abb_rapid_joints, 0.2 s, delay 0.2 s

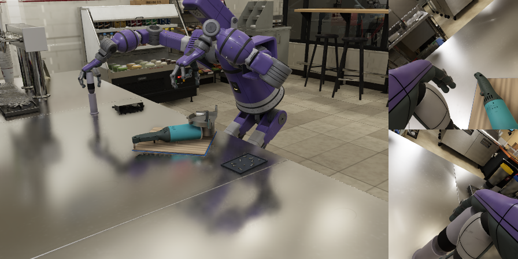R joints -24 120 49 77 81 -51 45, 641 -458 156, 4 -1 -100, 92 -40 4, 61, tips 15 7 125, 23 85 126, 6 82 125, -10 40 66. L joints 116 61 -49 118 76 -94 40, 508 230 260, 0 -1 -100, -98 18 0, 80, tips 15 1 124, 24 -94 126, 7 -95 125, -10 -40 66. Torso joints 299. Base. Camera 1288 1360 572, -55 -76 -34, -81 59 -2
T_ROB_R: MoveAbsJ [-23.8,119.7,49.4,77.2,81.0,-50.8,45.0], vmax, fine, tool0;
T_ROB_R: g_MoveTo 61.0;
T_ROB_R: Set_thumb [14.7,7.5,124.8];
T_ROB_R: Set_index [23.3,84.8,125.7];
T_ROB_R: Set_middle [6.0,82.0,125.4];
T_ROB_R: Set_ring [-9.8,40.3,66.3];
T_ROB_L: MoveAbsJ [115.7,61.4,-48.7,118.1,76.0,-94.1,40.1], vmax, fine, tool0;
T_ROB_L: g_MoveTo 80.3;
T_ROB_L: Set_thumb [14.8,0.8,124.5];
T_ROB_L: Set_index [23.9,-94.3,125.6];
T_ROB_L: Set_middle [6.7,-94.7,125.5];
T_ROB_L: Set_ring [-9.8,-40.4,65.8];
Set_torso [298.6];
Set_base [0.0,0.0,0.0];

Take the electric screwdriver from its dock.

T_ROB_R: MoveAbsJ [-23.8,119.7,49.3,77.2,81.0,-50.7,45.0], vmax, fine, tool0;
T_ROB_R: g_MoveTo 49.6;
T_ROB_R: Set_thumb [14.7,11.3,124.8];
T_ROB_R: Set_index [23.3,77.8,125.7];
T_ROB_R: Set_middle [6.0,73.8,125.5];
T_ROB_R: Set_ring [-9.8,40.3,66.4];
T_ROB_L: g_MoveTo 80.2;
T_ROB_L: Set_thumb [14.9,1.2,124.4];
T_ROB_L: Set_index [23.9,-94.7,125.6];
T_ROB_L: Set_middle [6.7,-95.5,125.3];
T_ROB_L: Set_ring [-9.9,-40.3,65.2];
